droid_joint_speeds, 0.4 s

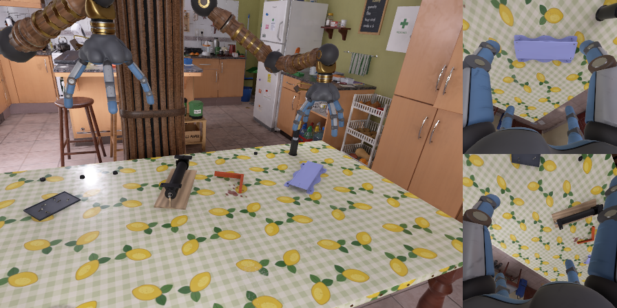R joints 42 63 -67 101 66 -116 -42, 694 -226 1167, -1 0 -100, 0 100 0, 195, tips 0 -110 179, 146 0 158, 0 109 179, -146 0 158. L joints 71 54 -70 89 50 -101 -1, 670 572 1023, 7 3 -100, -99 12 -7, 195, tips 0 110 179, 110 0 179, 0 -110 179, -110 0 179. Torso joints 498. Base. Camera 1577 -232 1394, -83 37 -42, 38 92 6

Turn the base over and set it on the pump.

[0.00, 0.00, 0.00, 0.00, 0.00, 0.00, 0.00, 0.00, 0.000, 0.000, 0.000, 0.000, 0.000, 0.000, 0.000, 0.000, 0.000, 0.000, 0.000, 0.000, 0.03, 0.06, -0.09, -0.12, 0.15, 0.00, -0.08, 0.00, 0.000, 0.000, 0.000, 0.000, 0.000, 0.000, 0.000, 0.000, 0.000, 0.000, 0.000, 0.000, 0.001, 0.000, 0.000, 0.000]
